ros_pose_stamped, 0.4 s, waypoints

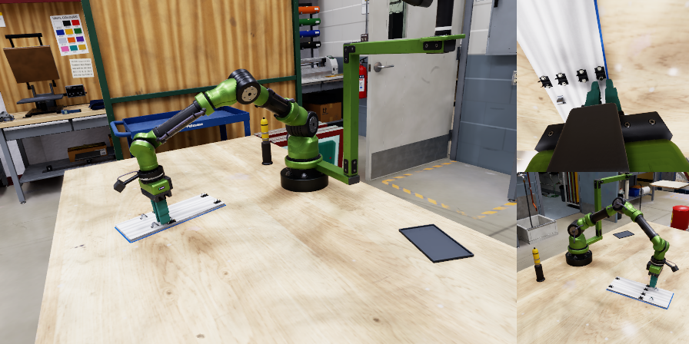R 511 52 33, -7 -2 -100, -26 97 0, 13. Camera 621 1013 473, -38 -86 -33, -90 43 -8
pose: {position: {x: 0.5106, y: 0.0524, z: 0.0326}, orientation: {x: 0.130, y: -0.991, z: 0.004, w: 0.036}}
gripper: {position: 0.0132}

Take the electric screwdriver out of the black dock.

pose: {position: {x: 0.5106, y: 0.0524, z: 0.0366}, orientation: {x: 0.130, y: -0.991, z: 0.004, w: 0.035}}
